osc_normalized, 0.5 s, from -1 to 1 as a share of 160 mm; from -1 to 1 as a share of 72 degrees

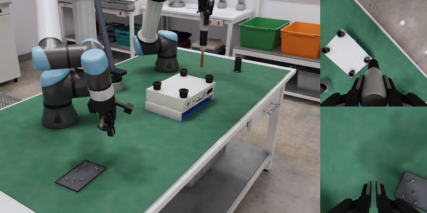R 432 -504 118, -5 24 -97, 37 -90 -24, 8. L 548 -73 441, 0 -1 -100, 70 -71 1, 34. Camera 1165 -1284 704, -51 75 -43, 83 56 1

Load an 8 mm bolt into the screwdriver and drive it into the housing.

[-0.095, -0.621, -0.183, -0.195, 0.153, -0.128, 0.79, 0.000, 0.000, 0.000, 0.000, 0.000, 0.000, 0.42]
